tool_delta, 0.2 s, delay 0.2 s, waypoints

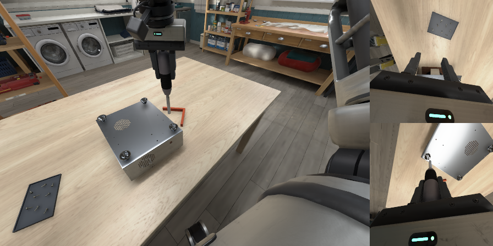R -54 166 361, 0 99 13, -100 0 6, 31. L -402 232 125, 0 100 0, -50 0 87, 52. Base. Head -27 45. Camera 500, 0 71 71, 100 0 0

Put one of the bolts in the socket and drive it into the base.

R498493499501500501470 L494502499500500501500 B516501559 E502500
